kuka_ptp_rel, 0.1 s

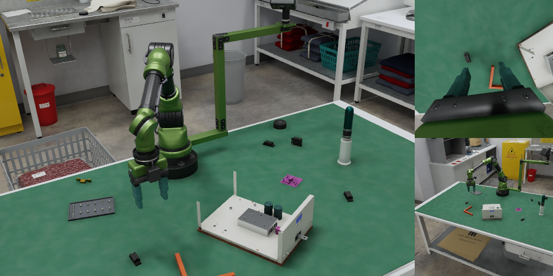R joints 26 25 -7 88 -20 80 -58, 386 -233 174, 0 0 -100, -4 100 0, 64. Camera 1417 -569 905, -79 40 -46, 47 88 -4

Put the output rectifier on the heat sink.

PTP_REL {A1 1.18, A2 2.64, A3 -0.04, A4 -0.99, A5 1.09, A6 -2.02, A7 -0.62}
